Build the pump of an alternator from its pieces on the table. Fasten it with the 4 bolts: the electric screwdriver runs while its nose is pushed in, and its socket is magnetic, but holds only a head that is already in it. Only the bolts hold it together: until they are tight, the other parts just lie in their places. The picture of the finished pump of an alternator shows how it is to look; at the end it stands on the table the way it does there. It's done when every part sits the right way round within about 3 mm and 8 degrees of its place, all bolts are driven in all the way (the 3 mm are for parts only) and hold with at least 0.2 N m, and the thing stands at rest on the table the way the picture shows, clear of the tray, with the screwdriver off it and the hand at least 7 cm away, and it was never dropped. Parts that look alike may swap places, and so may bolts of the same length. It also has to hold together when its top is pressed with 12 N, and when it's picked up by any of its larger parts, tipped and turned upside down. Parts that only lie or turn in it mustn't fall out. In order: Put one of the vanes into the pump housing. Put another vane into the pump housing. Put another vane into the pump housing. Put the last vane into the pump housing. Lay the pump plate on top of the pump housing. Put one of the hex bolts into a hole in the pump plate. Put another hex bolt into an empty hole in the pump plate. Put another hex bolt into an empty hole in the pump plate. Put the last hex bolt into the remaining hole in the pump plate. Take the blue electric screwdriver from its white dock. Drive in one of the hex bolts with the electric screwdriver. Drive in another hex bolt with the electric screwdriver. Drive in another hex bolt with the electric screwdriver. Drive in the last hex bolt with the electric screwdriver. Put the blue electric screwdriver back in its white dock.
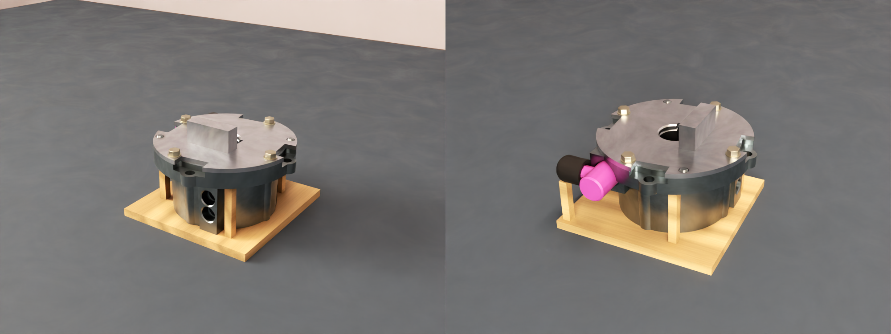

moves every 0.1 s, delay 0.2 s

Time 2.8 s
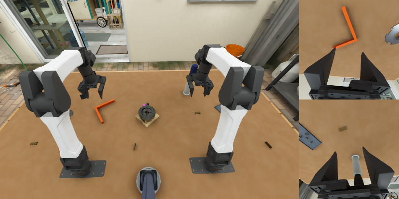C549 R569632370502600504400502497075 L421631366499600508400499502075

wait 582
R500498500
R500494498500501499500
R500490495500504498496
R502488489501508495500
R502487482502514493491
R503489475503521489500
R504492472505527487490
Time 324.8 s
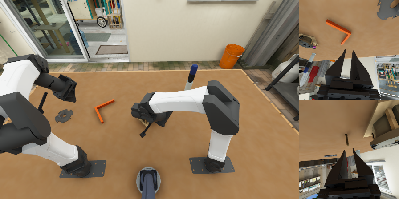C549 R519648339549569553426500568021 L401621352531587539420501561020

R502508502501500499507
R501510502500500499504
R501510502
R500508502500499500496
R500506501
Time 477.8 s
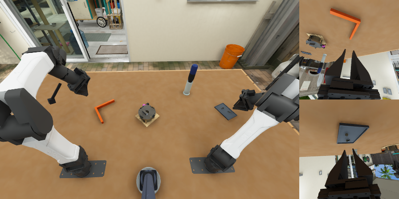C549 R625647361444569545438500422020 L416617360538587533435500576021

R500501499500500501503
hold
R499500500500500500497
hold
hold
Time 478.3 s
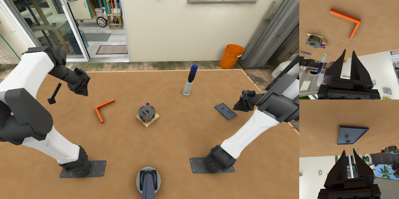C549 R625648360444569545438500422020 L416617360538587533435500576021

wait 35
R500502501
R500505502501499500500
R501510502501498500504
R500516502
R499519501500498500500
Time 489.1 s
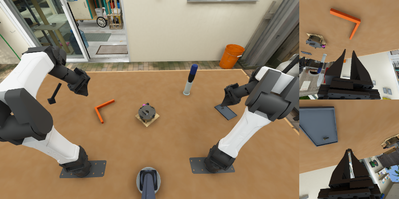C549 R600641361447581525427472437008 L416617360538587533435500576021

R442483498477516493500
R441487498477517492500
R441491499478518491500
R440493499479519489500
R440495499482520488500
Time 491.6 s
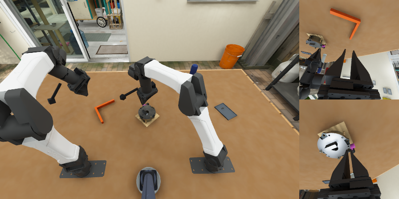C549 R489641362512599512444497583008 L416617360538587533435500576021

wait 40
R499501501502500500500
R500503501503499501500
R500504501504498502500
R500505500504498502500
R499505500504499502500
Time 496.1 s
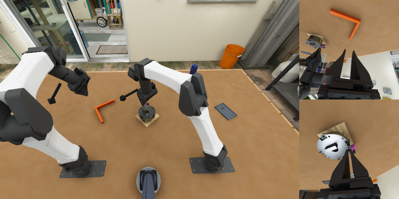C549 R489642362511598513444495583008 L416617360538587533435500576021

R498504500
R496503499
R495503498500500501500
R496501498498500503500
R496499499496500507500
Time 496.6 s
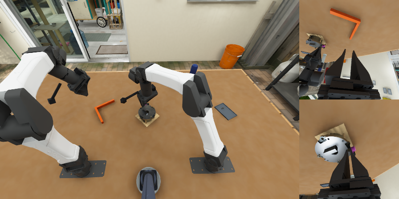C549 R488644362509598517443491581008 L416617360538587533435500576021

R497499500493500511500
R497499500490500514500
R498499501489499517500
R498499501489499518500
R499500501489499518500
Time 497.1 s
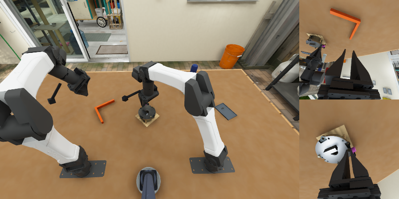C549 R488644362498600508444492583008 L416617360538587533435500576021

R500501502489500517500
R500501502489500516500
R500501502489500516500
R501501502490500515500
R501501502491500514500
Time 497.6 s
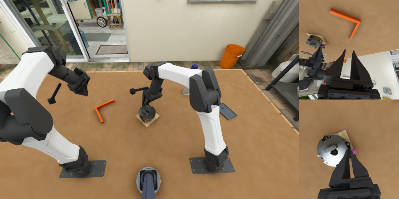C549 R489644363472595490446493584008 L416617360538587533435500576021

R501501502494500511500
R501501502496499508500
R500501501497499505500
R500501501
R500502501500500501500
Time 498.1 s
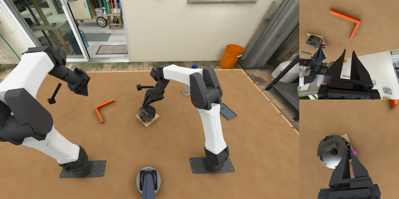C549 R490645363456587479446493584008 L416617360538587533435500576021

hold
hold
hold
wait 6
R500502501501500499503
R501501501
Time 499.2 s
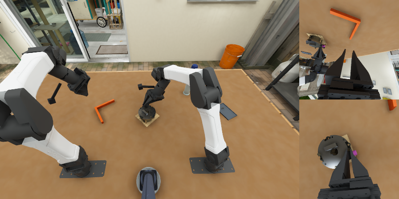C549 R490644363454586477446493584008 L416617360538587533435500576021

R502500500500500499503
R501496500
R502492499
R502489500
R501488500
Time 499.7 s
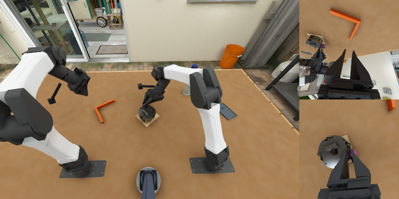C549 R489643363454586477446494584014 L416617360538587533435500576021

R501489500
R501491500
hold
hold
hold
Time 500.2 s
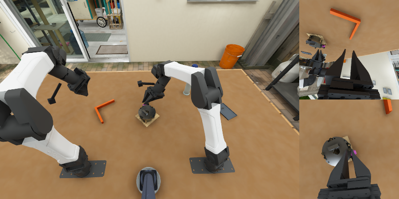C549 R489639363454586477446494584014 L416617360538587533435500576021

hold
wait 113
R502498500501500499500
R503496501502499499505
R509492501504498499500
R516489501506496499500
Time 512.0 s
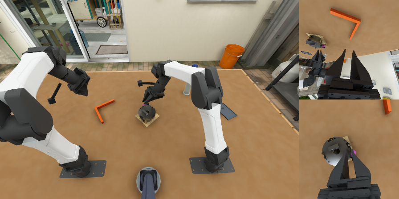C549 R490638363455586478446493584019 L416617360538587533435500576021

R529488502509493499500
R540489503512490499500
R550491503516488498500
R555494503518486498506
R559498503518485497500
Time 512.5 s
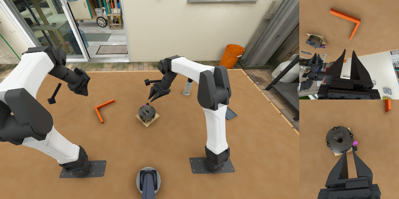C549 R503633364458590486436482575019 L416617360538587533435500576021

R560500503517485496500
R561502503516485495500
R560504503514484494500
R560506504513484493500
R561506504512484493505
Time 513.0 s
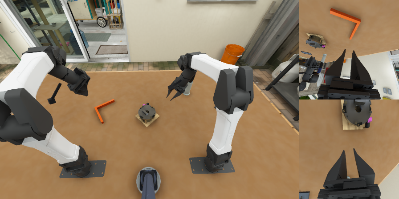C549 R532633366466594500419471551025 L416617360538587533435500576021

R560507503511484492500
R560508502510483492500
R561509502509483491500
R561509503507483491500
R560509503506483490500
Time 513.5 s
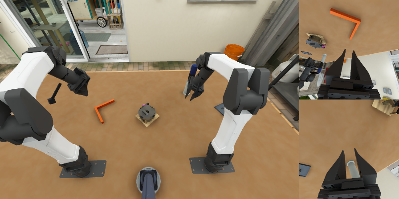C549 R560636367477597508406476524030 L416617360538587533435500576021

R559510503504482490500
R560511503503481491500
R561513503501481491500
R560516503499481492500
R559518503498481492500
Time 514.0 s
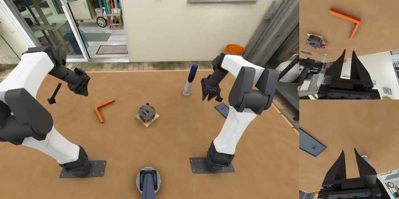C549 R588641369490599509401490495030 L416617360538587533435500576021

R555518502498482493500
R549517501497484495500
R540516501497487496500
R532514500498490497500
R522510498499494498500
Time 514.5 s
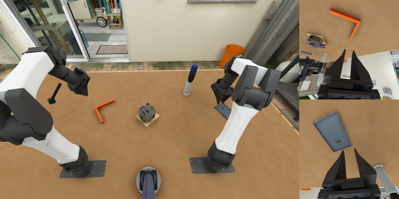C549 R611649369498600503405499469030 L416617360538587533435500576021

R513507498
R507504498
R505503498
hold
hold
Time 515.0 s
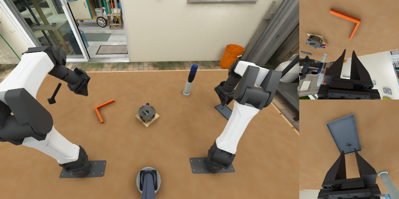C549 R617651368499600502407500464030 L416617360538587533435500576021

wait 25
R501502500
R501505500499500500500
R500509499
R500512500
R501515500500501499500
R501516500
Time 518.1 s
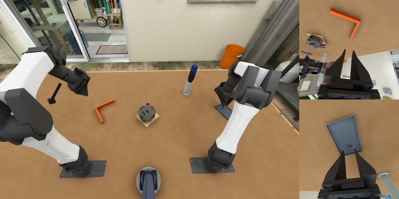C549 R617653368499600501407499464030 L416617360538587533435500576021

R500515500500501500503
R501511500500501500500
R500506500500501500497
R500503500
hold
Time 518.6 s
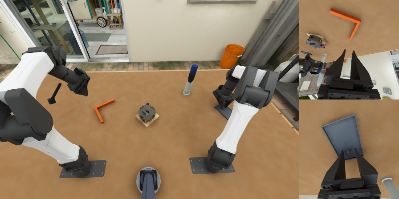C549 R617659368499600501406500465032 L416617360538587533435500576021

R500502500500500500497
hold
R500502500500501500497
hold
R500502501500500500497
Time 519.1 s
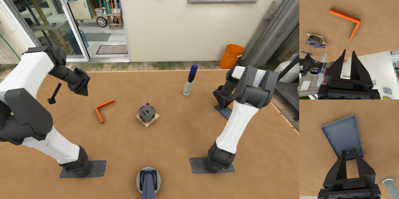C549 R617660368499600501406500465024 L416617360538587533435500576021

hold
R501501500500500500497
hold
R500501501500500500497
hold
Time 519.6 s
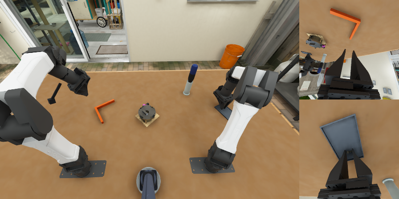C549 R617660368499600501406500465018 L416617360538587533435500576021

R501501501500500500497
hold
hold
R500500500
hold
R500501500
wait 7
R500500500
R500497499500501500500
R499495499499504500500
R499494500499510499500
R500496500499517499500
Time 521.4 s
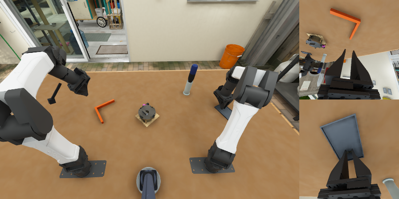C549 R617659368499600501406499467016 L416617360538587533435500576021

R500498500499524499500
R500498500499530499500
R501499500499535499500
R501500500500538499500
R501500500499538499500
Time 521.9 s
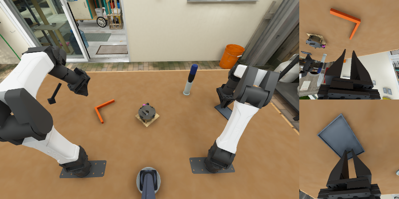C549 R617658369500600501400500506016 L416617360538586533435500576021

R501501501499536499500
R501502502500531499500
R501503502500525499500
R501505501500517500500
R500505500500510500500
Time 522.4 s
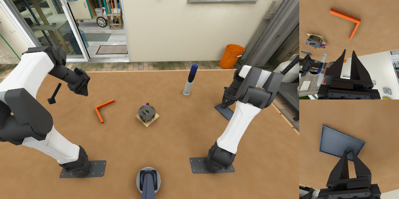C549 R617658369501600501417500556016 L416617360538586533435500576021

R500505500
R500504500
hold
R500502500500501500505
hold
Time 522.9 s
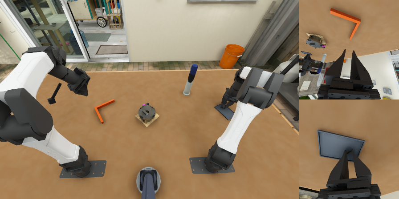C549 R617660369501600501422500563016 L416617360538586533435500576021

hold
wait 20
R500497501500500500500
R499492501501499501500
R499486500502495502500
R498481500505491503500
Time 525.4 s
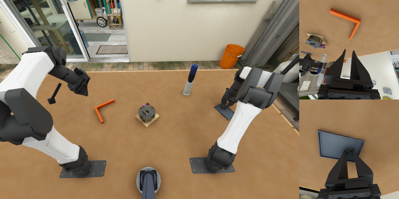C549 R617659369501600501422500563021 L416617360538586533435500576021

R498477501508485504500
R498475502511479505500
R498476502513473506500
R499480503515470506500
R499483503517468506500
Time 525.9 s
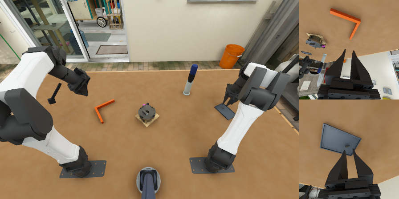C549 R616650370492599512409488540021 L416617360538586533435500576021

R499486502518468505504
R498488501518468504500
R498490502519469504500
R497492502520469503497
R497494501521469503500
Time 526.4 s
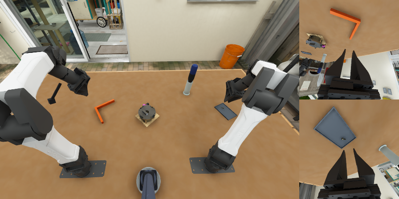C549 R616643370474592530404478485025 L416617360538586533435500576021

R497496501522470502500
R498499502523471502500
R498504501522475502500
R498508500521478503500
R499510499517483503500
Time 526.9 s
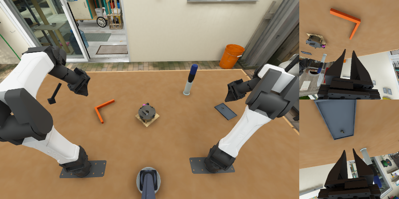C549 R616643371454578542423489437022 L416617360538586533435500576021

R501509498513488503500
R503508496508492502500
R503506496
R503505497
R502503498
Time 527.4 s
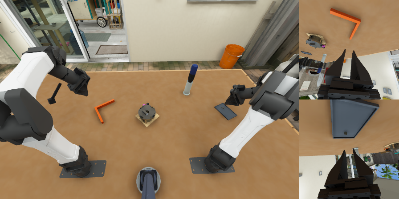C549 R617647369444569546437500422022 L416617360538586533435500576021

R501502499
hold
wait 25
R500502500
R501506500501499500500
R501511500501498500500
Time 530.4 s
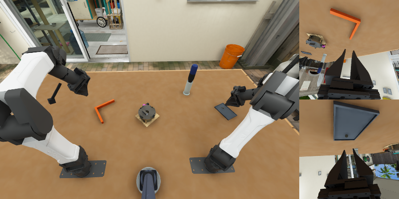C549 R617648369444569545437500422022 L416617360538586533435500576021

R502516500501497500500
R502519500500497500500
R502519500500497500500
R501517500
R501514500500498499495
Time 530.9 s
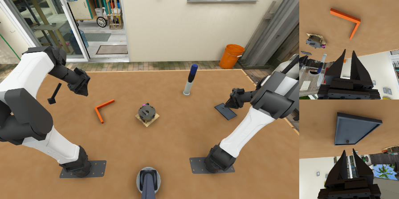C549 R618654369442569544440500420022 L416617360538586533435500576021

R501510500
hold
R501504499
R501503499500500500493
hold
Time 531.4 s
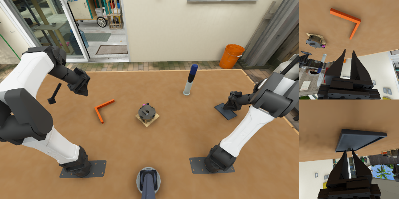C549 R618658369441569543441500419017 L416617360538586533435500576021

hold
R500501500500500499497
hold
R501501500
R501501500500500500500
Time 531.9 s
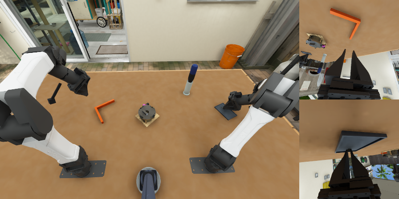C549 R618659369442569543441500419008 L416617360538586533435500576021

R501501500500500500497
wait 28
R500500500
R497496501500499500500
R494490500500498499500
R488483498499497498500
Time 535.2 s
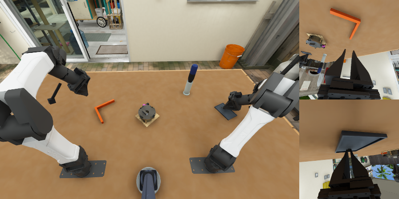C549 R618659369442569543441500419008 L416617360538586533435500576021

R479477497499495497500
R468474494498492496500
R458472492498489494500
R451473491499486493500
R447475490500483492500
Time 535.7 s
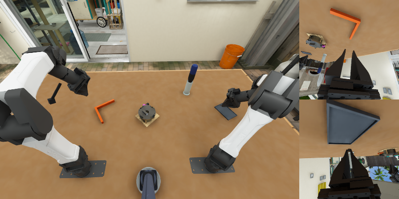C549 R609649368441572538448502415008 L416617360538586533435500576021

R446478489500481491500
R447480488500480491500
R446482488500479491500
R445484488500478491500
R444488488499477491500
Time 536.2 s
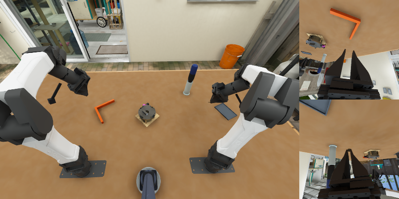C549 R584638364443579521476509403008 L416617360538586533435500576021

R444491488499476491500
R443493488499475491500
R443494489500474492500
R444494490500474492500
R445494489501475491500
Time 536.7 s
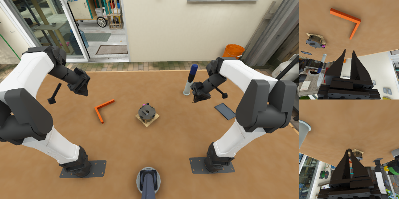C549 R557633360451587500517510402008 L416617360538586533435500576021

R444493489502475491500
R443494489502476491500
R444498489502477492500
R444502489502478492500
R445507490502480491500
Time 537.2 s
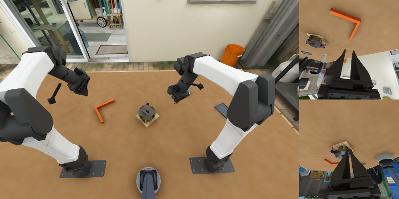C549 R530630355466593486556508418008 L416617360538586533435500576021

R443510491503481491500
R443513491503482491500
R445515492503484492500
R452516492503487493500
R461515492503489495500
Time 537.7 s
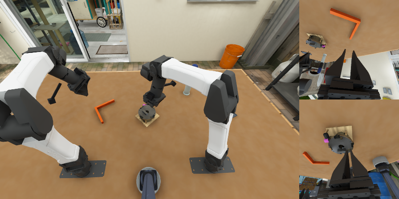C549 R502634351484597483580503440008 L416617360538586533435500576021

R470514493503493497500
R479511495502496498500
R487508496501498499500
R493505496
R497503497
